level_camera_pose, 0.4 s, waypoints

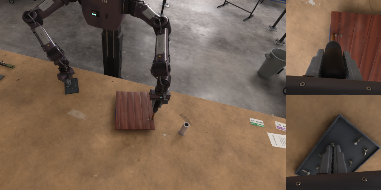R -427 1023 896, 0 100 0, 51 0 86, 2. L 188 842 620, 0 100 -2, -100 0 -6, 33. Base. Camera 1038, 10 77 63, 99 -12 0
R393756474500600500551500586002 L547710405500600498400500494033 B500500500

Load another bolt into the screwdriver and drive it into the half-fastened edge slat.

R393756474500600500551500586000 L547711405501600498400501494001
